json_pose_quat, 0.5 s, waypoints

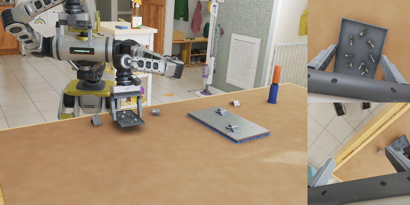R 341 18 1053, -1 0 -100, -1 100 0, 110. L 493 247 805, 24 11 -96, 42 -91 0, 96. Base. Camera 1668 319 1285, -94 2 -34, 1 100 4
{"right": {"position": [0.341, 0.018, 1.053], "rotation": [0.003, 0.003, -1.000, 0.000], "gripper": 0.110}, "left": {"position": [0.493, 0.247, 0.805], "rotation": [0.029, -0.967, -0.214, -0.133], "gripper": 0.096}, "base": [0.000, 0.000, 0.000]}

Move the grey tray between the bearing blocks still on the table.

{"right": {"position": [0.340, 0.018, 1.054], "rotation": [0.002, 0.003, -1.000, 0.000]}, "left": {"position": [0.419, 0.236, 0.787], "rotation": [0.028, -0.968, -0.214, -0.130], "gripper": 0.086}}
